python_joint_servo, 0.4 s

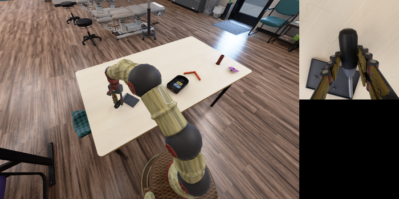R joints -30 32 19 74 8 61 48, 581 363 59, -15 5 -99, 38 93 -1, 36. Torso joints 71. Base. Camera 50 186 793, 58 -8 -81, -13 -99 0
arm.servo_j([-0.531, 0.553, 0.340, 1.288, 0.140, 1.061, 0.846])
arm.gripper.move(0.036)
torso.move(0.071)
base.move(0.000, 0.000, 0.000)

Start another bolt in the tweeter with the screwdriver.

arm.servo_j([-0.520, 0.570, 0.335, 1.271, 0.145, 1.070, 0.824])
arm.gripper.move(0.000)
